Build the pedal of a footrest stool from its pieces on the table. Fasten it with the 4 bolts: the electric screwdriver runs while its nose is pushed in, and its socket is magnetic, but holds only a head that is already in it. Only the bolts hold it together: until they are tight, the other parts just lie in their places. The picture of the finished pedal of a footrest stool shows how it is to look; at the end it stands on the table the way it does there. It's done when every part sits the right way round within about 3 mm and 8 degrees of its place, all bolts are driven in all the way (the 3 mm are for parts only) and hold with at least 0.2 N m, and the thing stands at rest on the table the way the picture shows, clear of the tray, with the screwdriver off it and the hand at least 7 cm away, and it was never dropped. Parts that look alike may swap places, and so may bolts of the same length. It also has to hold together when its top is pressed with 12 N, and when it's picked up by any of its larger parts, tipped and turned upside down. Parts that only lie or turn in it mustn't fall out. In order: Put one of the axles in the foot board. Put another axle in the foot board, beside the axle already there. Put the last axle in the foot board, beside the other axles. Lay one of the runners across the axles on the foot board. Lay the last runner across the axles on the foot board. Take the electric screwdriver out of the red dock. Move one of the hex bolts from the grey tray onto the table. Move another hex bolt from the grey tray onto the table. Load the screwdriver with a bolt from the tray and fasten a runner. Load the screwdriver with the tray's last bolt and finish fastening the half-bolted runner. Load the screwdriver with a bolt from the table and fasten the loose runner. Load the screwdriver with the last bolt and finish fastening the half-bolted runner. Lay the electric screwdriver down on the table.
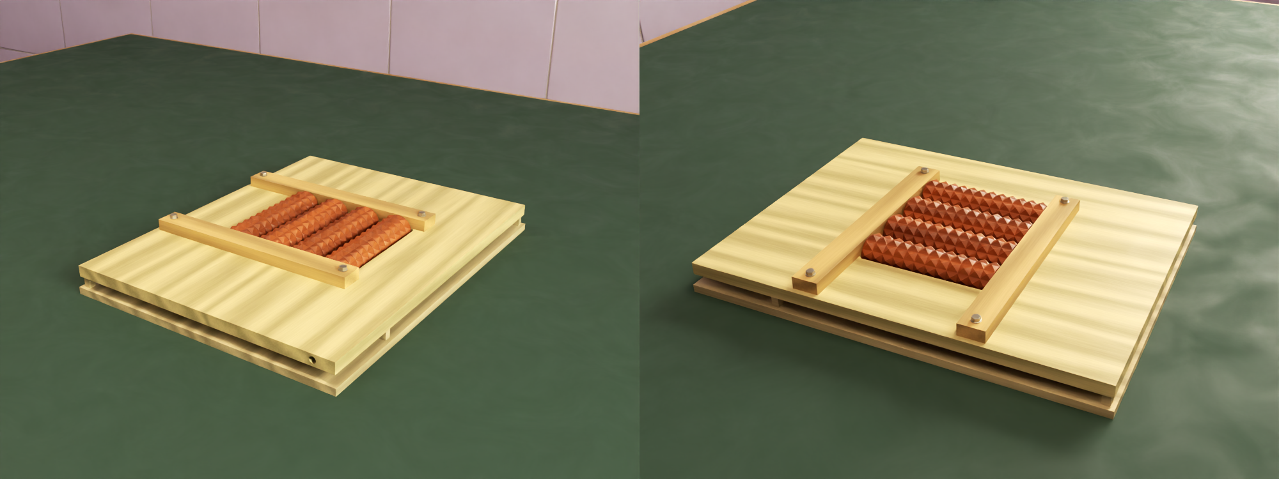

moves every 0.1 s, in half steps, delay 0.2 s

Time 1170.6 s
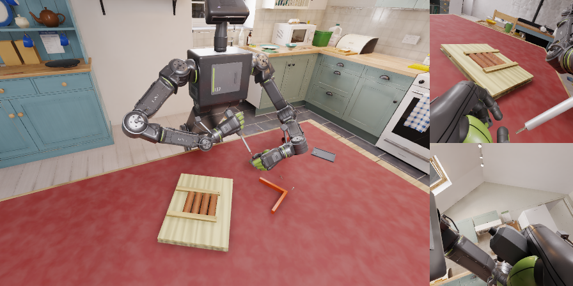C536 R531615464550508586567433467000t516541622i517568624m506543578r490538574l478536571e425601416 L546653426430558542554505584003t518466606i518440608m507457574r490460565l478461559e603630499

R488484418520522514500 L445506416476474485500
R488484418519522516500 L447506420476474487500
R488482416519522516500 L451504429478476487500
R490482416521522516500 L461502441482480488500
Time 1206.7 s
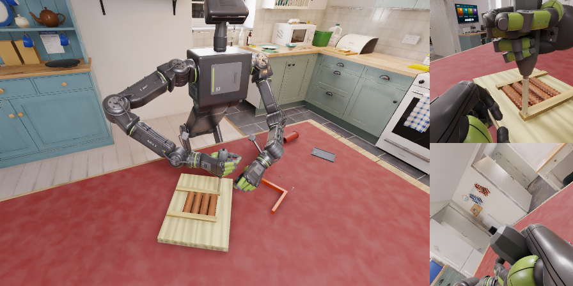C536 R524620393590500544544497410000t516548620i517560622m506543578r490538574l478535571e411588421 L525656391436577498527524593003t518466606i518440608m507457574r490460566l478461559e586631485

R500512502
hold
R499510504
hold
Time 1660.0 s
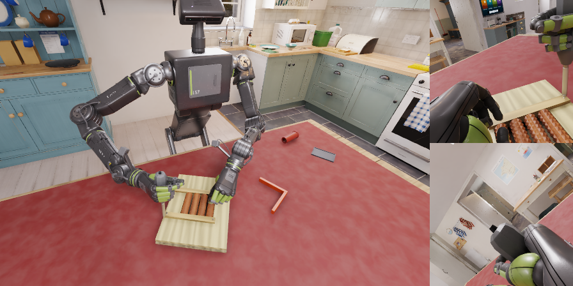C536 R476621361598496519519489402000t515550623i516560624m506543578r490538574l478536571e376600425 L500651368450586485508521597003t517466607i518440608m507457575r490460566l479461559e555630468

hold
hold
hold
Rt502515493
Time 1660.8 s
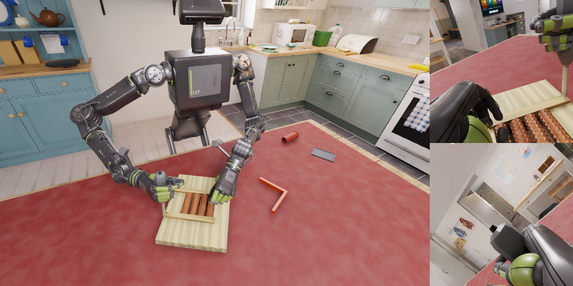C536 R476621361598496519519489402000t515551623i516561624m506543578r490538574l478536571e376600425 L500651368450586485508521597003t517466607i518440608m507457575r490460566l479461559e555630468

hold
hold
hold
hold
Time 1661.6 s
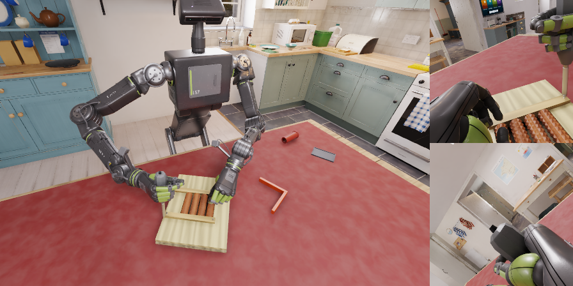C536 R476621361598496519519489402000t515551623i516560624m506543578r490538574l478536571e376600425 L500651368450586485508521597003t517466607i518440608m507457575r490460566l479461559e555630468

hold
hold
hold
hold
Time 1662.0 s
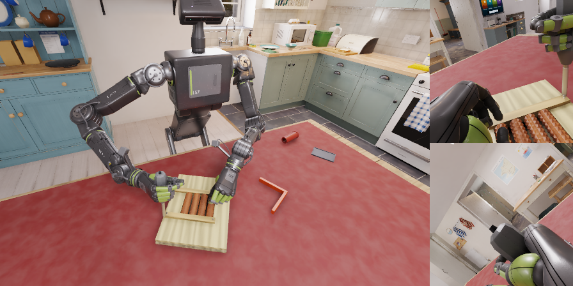C536 R476621361598496519519489402000t515551623i516560624m506543578r490538574l478536571e376600425 L500651368450586485508521597003t517466607i518440608m507457575r490460566l479461559e555630468

hold
hold
R498506502
R496502501
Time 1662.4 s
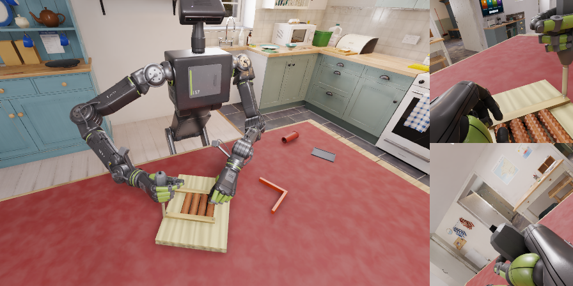C536 R476621361598496519519489402000t515551623i516560624m506543578r490538574l478536571e376600425 L500651368450586485508521597003t517466607i518440608m507457575r490460566l479461559e555630468

R496498501
R496496501
R497496504
R497496504
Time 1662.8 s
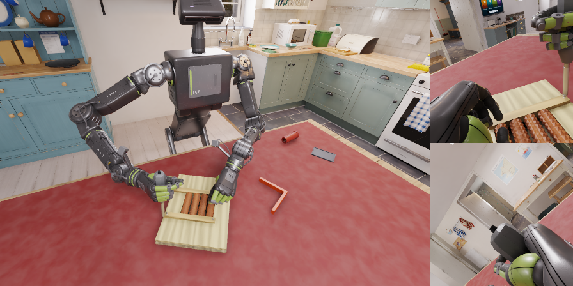C536 R475620361598496519519490402000t515551623i516560624m506543578r490538574l478536571e376599425 L500651368450586485508521597003t517466607i518440608m507457575r490460566l479461559e555630468

hold
hold
hold
hold
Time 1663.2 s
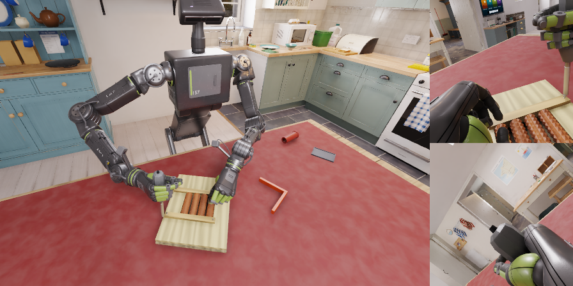C536 R475619361598496519519490402000t515551623i516560624m506543578r490538574l478536571e375599425 L500651368450586485508521597003t517466607i518440608m507457575r490460566l479461559e555630468

hold
hold
hold
hold
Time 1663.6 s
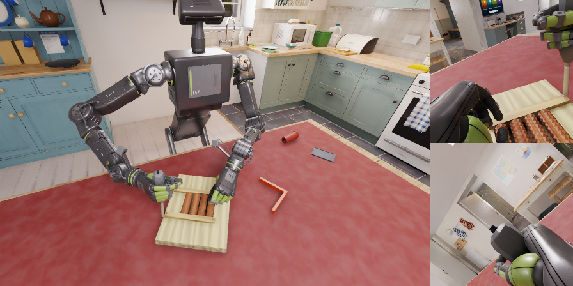C536 R475619361598495519519490402000t515551623i516560624m506543578r490538574l478536571e375599425 L500651368450586485508521597003t517466607i518440608m507457575r490460566l479461559e555630468

hold
hold
hold
hold
hold
hold
hold
hold
hold
hold
hold
hold
hold
hold
hold
hold
hold
hold
Rt502514494
hold
hold
Rt502515494
hold
hold
Rt502516493
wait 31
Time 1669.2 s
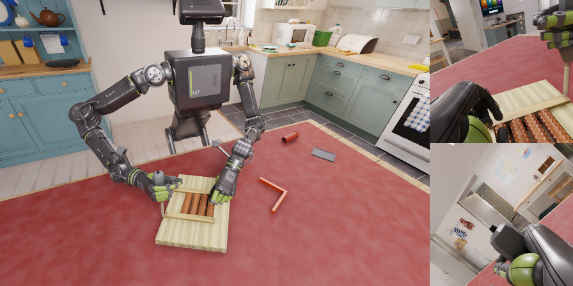C536 R475619361598496519519490402000t515550623i516560624m506543578r490538574l478536571e375599425 L500651368450586485508521597003t517466607i518440608m507457575r490460566l479461559e555630468

hold
hold
hold
hold
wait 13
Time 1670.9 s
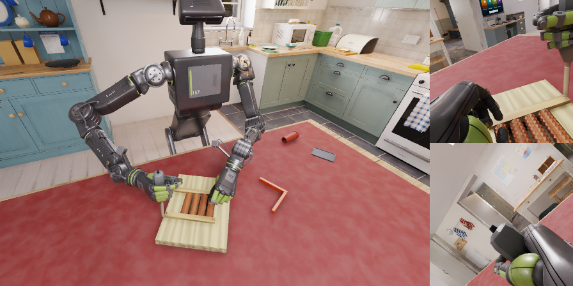C536 R475619361598496519519490402000t515550623i516560624m506543578r490538574l478536571e375599425 L500651368450586485508521597003t517466607i518440608m507457575r490460566l479461559e555630468

hold
Ri502488496
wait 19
Rt503515493
R502494502
R502490502
R502484502
R501480504
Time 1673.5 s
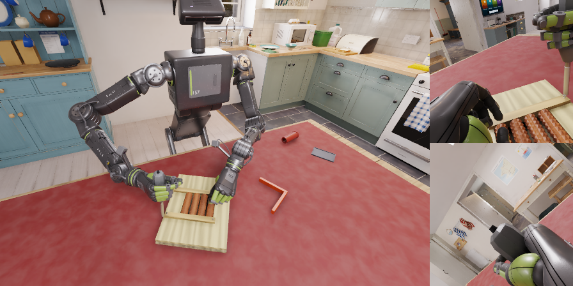C536 R475619361598496519519490402000t516551623i517560624m506543578r490538574l478536571e375599425 L500651368450586485508521597003t517466607i518440608m507457575r490460566l479461559e555630468

R501480504
R502482502
R500484502
R500488502
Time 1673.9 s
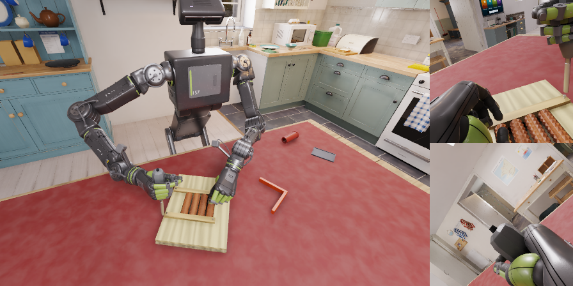C536 R475617361598495519519490402000t516551623i517561624m506542578r490538574l478536571e375597425 L500651368450586485508521597003t517466607i518440608m507457575r490460566l479461559e555630468

hold
Ri501487495
hold
hold
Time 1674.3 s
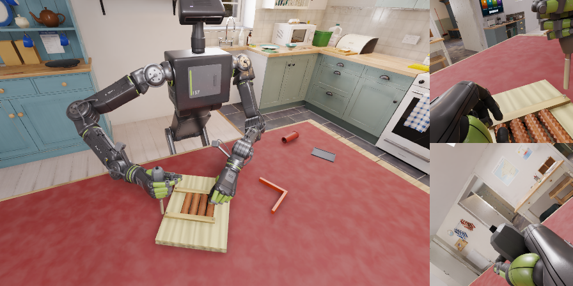C536 R475615361598495519518490402000t516551623i517561624m506542578r490538574l478536571e374596425 L500651368450586485508521597003t517466607i518440608m507457575r490460566l479461559e555630468

hold
hold
hold
Rt502515494
hold
hold
Ri502488496
hold
hold
Rt502516493
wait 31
Rt501515493
hold
hold
Ri502487495
hold
hold
hold
hold
hold
hold
hold
hold
hold
hold
hold
hold
hold
hold
hold
hold
R501496506
R502494509498500500500
R504494511496500497500
R506496513496500497500
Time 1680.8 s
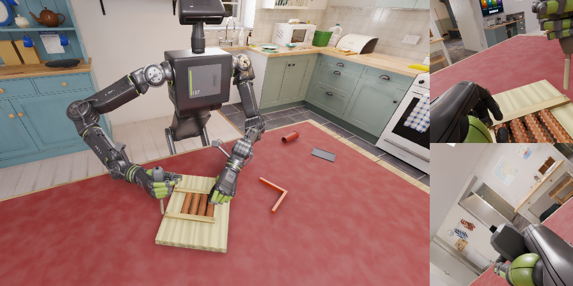C536 R475615361598495519519490402000t515550623i516560624m506542578r490538574l478536571e374596425 L500651368450586485508521597003t517466607i518440608m507457575r490460566l479461559e555630468

R506496513498500498500
R506496511498500498500
R504498511
R503498507498500500500
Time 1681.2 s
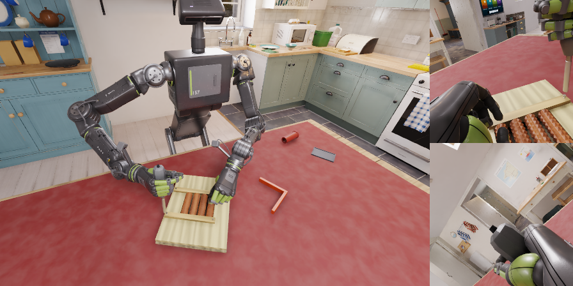C536 R476615363598492519518488402000t515550623i516560624m506542578r490538574l478536571e374598426 L500651368450586485508521597003t517466607i518440608m507457575r490460566l479461559e555630468

R501496504
hold
hold
hold
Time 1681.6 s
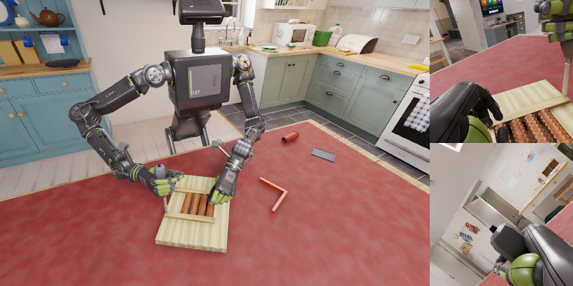C536 R476615364598491519518487402000t515550623i516560624m506542578r490538574l478536571e375599427 L500651368450586485508521597003t517466607i518440608m507457575r490460566l479461559e555630468

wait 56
Rt501514494
hold
hold
hold
hold
Rt502515494
hold
hold
hold
hold
hold
hold
hold
hold
hold
hold
Rt502516493
Ri502488496
hold
hold
hold
hold
hold
hold
hold
hold
hold
hold
hold
hold
hold
hold
hold
hold
R501498504
R501500504
R502502502i502487495
R502502502
hold
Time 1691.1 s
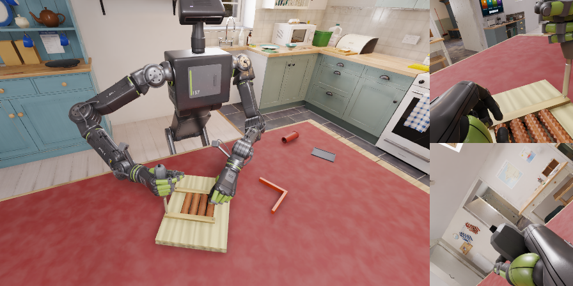C536 R476616364598491519518487402000t515550623i516560624m506542578r490538574l478536571e375599427 L500651368450586485508521597003t517466607i518440608m507457575r490460566l479461559e555630468

R501498504t501515493
R501498504
hold
R501496504
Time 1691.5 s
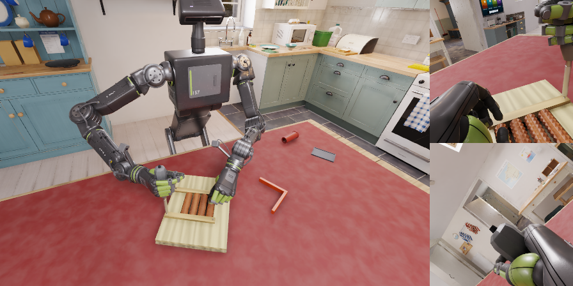C536 R476616364598491519518487402000t515550623i516560624m506542578r490538574l478536571e375600427 L500651368450586485508521597003t517466607i518440608m507457575r490460566l479461559e555630468

R499496504
R497496504
hold
R500496502
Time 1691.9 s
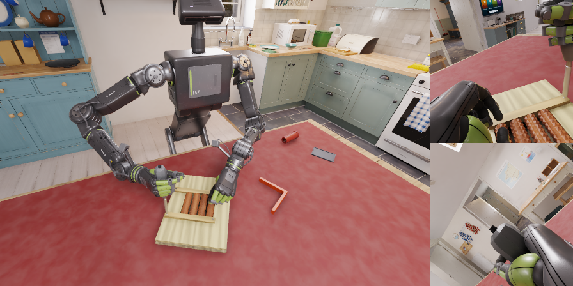C536 R476616364598491519518487402000t515550623i516560624m506542578r490538574l478536571e375600427 L500651368450586485508521597003t517466607i518440608m507457575r490460566l479461559e555630468

R502496500
hold
R504496501
R504496503
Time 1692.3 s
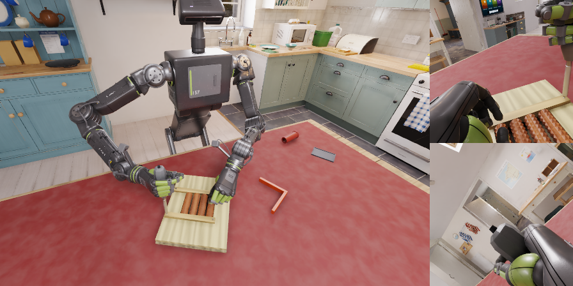C536 R476617364598491519518487402000t515550623i516560624m506542578r490538574l478536571e375600427 L500651368450586485508521597003t517466607i518440608m507457575r490460566l479461559e555630468

hold
R501496506
hold
R501498504
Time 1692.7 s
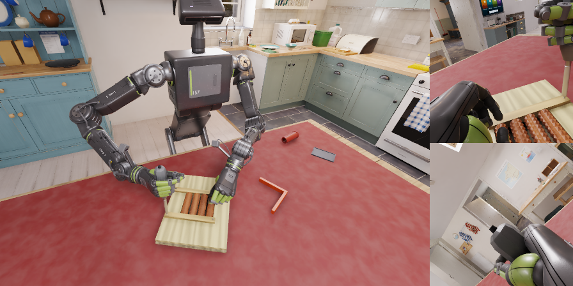C536 R476617364598491519518487402000t515550623i516560624m506542578r490538574l478536571e375600427 L500651368450586485508521597003t517466607i518440608m507457575r490460566l479461559e555630468

R500498502
hold
hold
R502498502
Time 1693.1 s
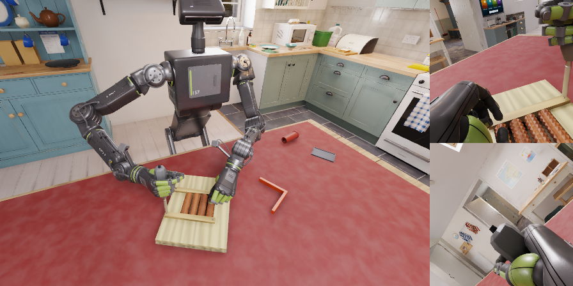C536 R476617364598491519518487403000t515550623i516560624m506542578r490538574l478536571e375600427 L500651368450586485508521597003t517466607i518440608m507457575r490460566l479461559e555630468

hold
hold
Rt502515494
hold
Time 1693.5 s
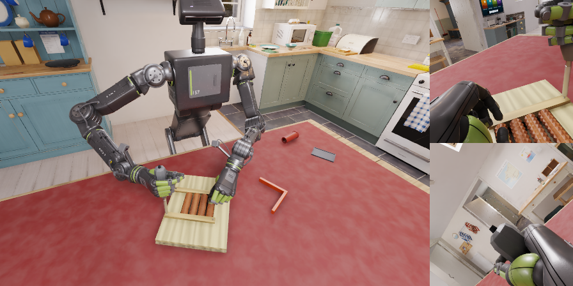C536 R476617364598491519518487402000t515550623i516560624m506542578r490538574l478536571e375600427 L500651368450586485508521597003t517466607i518440608m507457575r490460566l479461559e555630468

hold
hold
Rt502516493i502488496
hold
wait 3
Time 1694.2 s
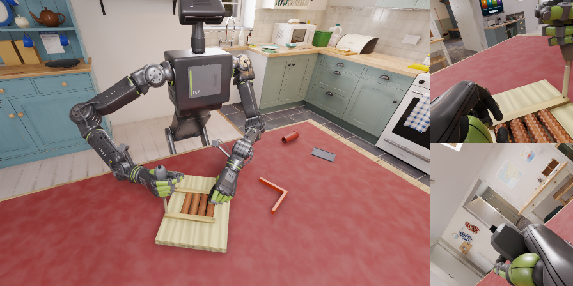C536 R476617364598491519518487403000t515550623i516560624m506542578r490538574l478536571e375600427 L500651368450586485508521597003t517466607i518440608m507457575r490460566l479461559e555630468

hold
hold
hold
hold
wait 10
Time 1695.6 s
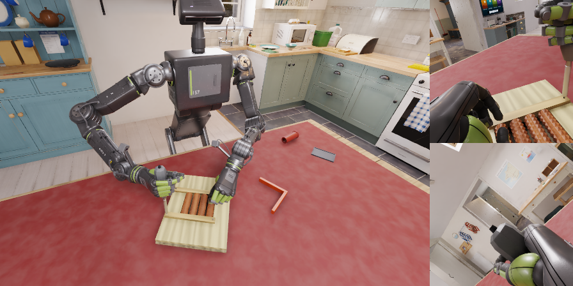C536 R476617364598491519518487403000t515550623i516560624m506542578r490538574l478536571e375600427 L500651368450586485508521597003t517466607i518440608m507457575r490460566l479461559e555630468

hold
hold
hold
hold
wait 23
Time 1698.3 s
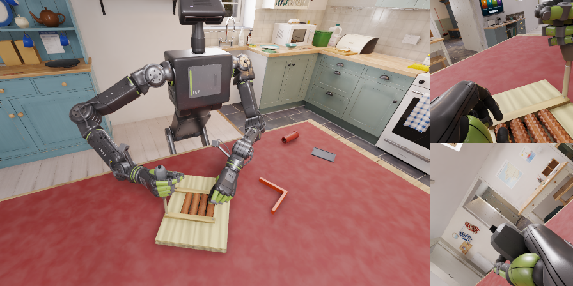C536 R476617364598491519518487403000t515550623i516560624m506542578r490538574l478536571e375600427 L500651368450586485508521597003t517466607i518440608m507457575r490460566l479461559e555630468

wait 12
R502500502
R502502502
R502504502
R502504502
R504504503
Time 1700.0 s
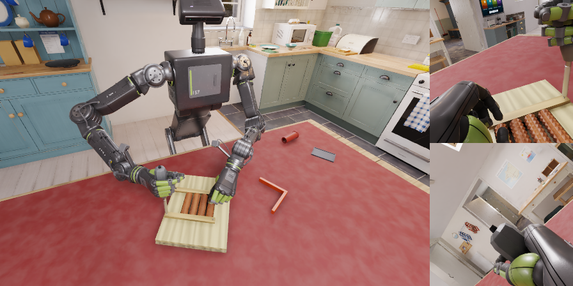C536 R476617364598492519518487403000t515550623i516560624m506542578r490538574l478536571e375600427 L500651368450586485508521597003t517466607i518440608m507457575r490460566l479461559e555630468

hold
R501504504
R501504504
R504502503
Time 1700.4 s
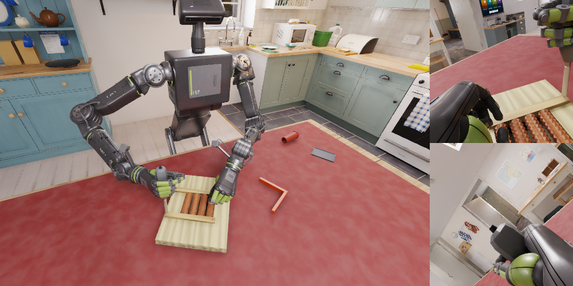C536 R476618364598492519518487403000t515550623i516560624m506542578r490538574l478536571e375600427 L500651368450586485508521597003t517466607i518440608m507457575r490460566l479461559e555630468

R504504503
hold
hold
R501504504
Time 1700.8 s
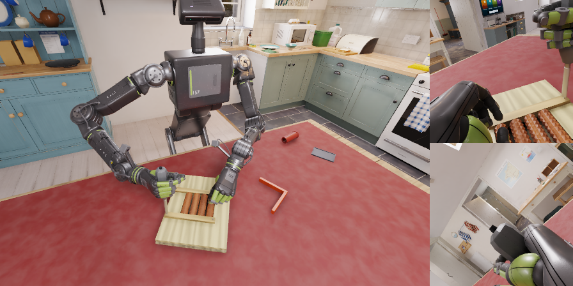C536 R477618364598492519518487403000t515550623i516560624m506542578r490538574l478536571e375601426 L500651368450586485508521597003t517466607i518440608m507457575r490460566l479461559e555630468

hold
R501504504
R502504502
R502506502
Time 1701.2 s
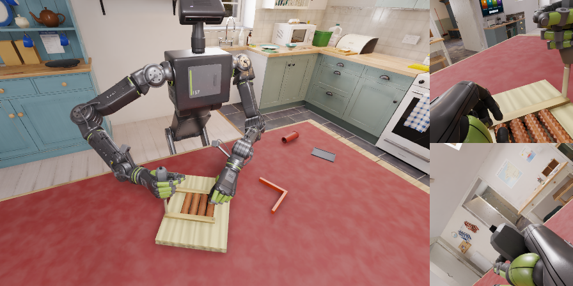C536 R477618364598493519518486403000t515550623i516560624m506542578r490538574l478536571e375601426 L500651368450586485508521597003t517466607i518440608m507457575r490460566l479461559e555630468

hold
hold
hold
hold
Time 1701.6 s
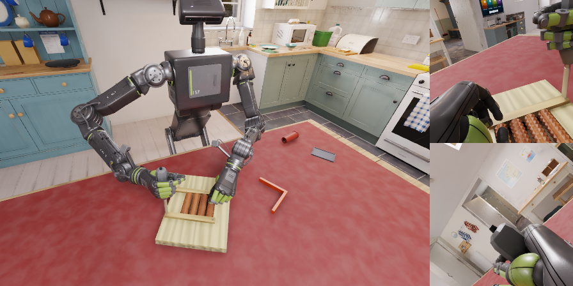C536 R477618364598493519518486403000t515550623i516560624m506542578r490538574l478536571e376601426 L500651368450586485508521597003t517466607i518440608m507457575r490460566l479461559e555630468

R501504504
hold
R502506502
hold
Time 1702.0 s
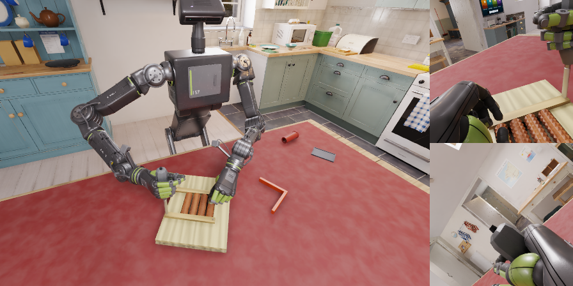C536 R477619364598493519518486403000t515550623i516560624m506542578r490538574l478536571e376601426 L500651368450586485508521597003t517466607i518440608m507457575r490460566l479461559e555630468

R501504504
hold
hold
R502506502
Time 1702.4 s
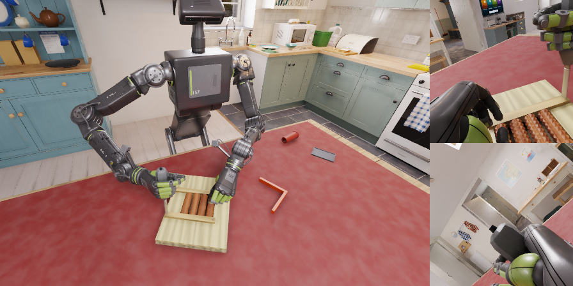C536 R477619364598493519518486403000t515550623i516560624m506542578r490538574l478536571e376601426 L500651368450586485508521597003t517466607i518440608m507457575r490460566l479461559e555630468

hold
hold
hold
hold
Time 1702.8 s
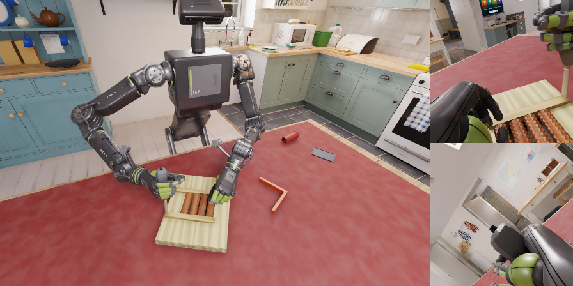C536 R477619364598493519518486403000t515550623i516560624m506542578r490538574l478536571e376601426 L500651368450586485508521597003t517466607i518440608m507457575r490460566l479461559e555630468

hold
hold
R501506504
hold
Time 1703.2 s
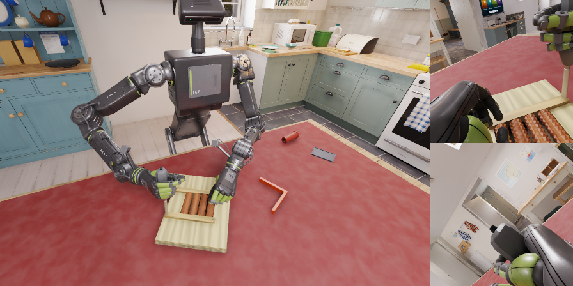C536 R477619364598493519518486403000t515550623i516560624m506542578r490538574l478536571e376601426 L500651368450586485508521597003t517466607i518440608m507457575r490460566l479461559e555630468

hold
R502504502
hold
hold
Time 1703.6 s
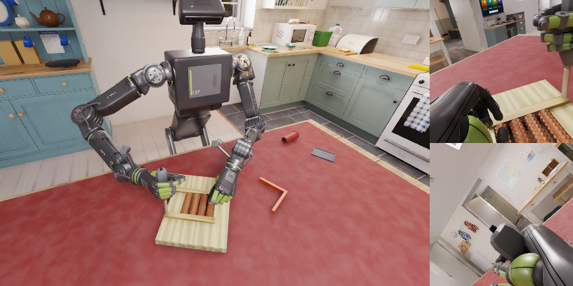C536 R477619364598493519518486403000t515550623i516560624m506542578r490538574l478536571e376601426 L500651368450586485508521597003t517466607i518440608m507457575r490460566l479461559e555630468

R501506504
hold
hold
R502504502
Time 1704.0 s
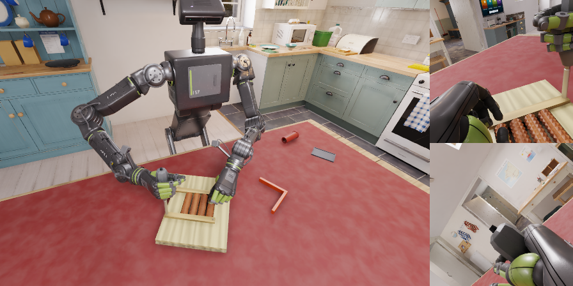C536 R477619364598493519518486403000t515550623i516560624m506542578r490538574l478536571e376601426 L500651368450586485508521597003t517466607i518440608m507457575r490460566l479461559e555630468

hold
hold
R502506502
hold
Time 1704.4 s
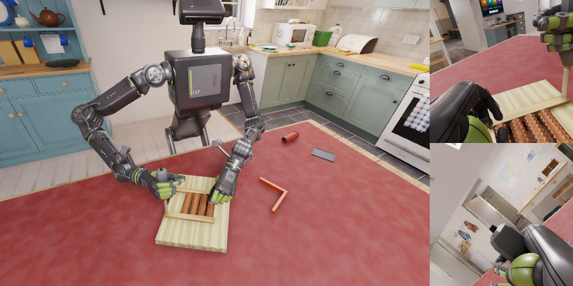C536 R477619364598493519518486403000t515550623i516560624m506542578r490538574l478536571e376601426 L500651368450586485508521597003t517466607i518440608m507457575r490460566l479461559e555630468

hold
hold
hold
hold
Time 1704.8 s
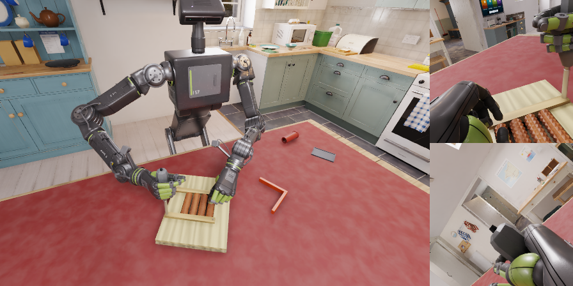C536 R477620364598493519518486403000t515550623i516560624m506542578r490538574l478536571e376601426 L500651368450586485508521597003t517466607i518440608m507457575r490460566l479461559e555630468

hold
hold
R501506504
hold
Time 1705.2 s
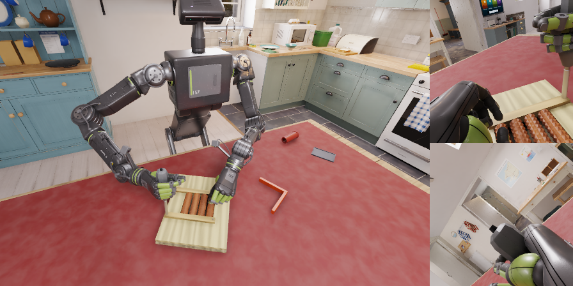C536 R477620364598493519518486403000t515550623i516560624m506542578r490538574l478536571e376601426 L500651368450586485508521597003t517466607i518440608m507457575r490460566l479461559e555630468

hold
hold
hold
hold
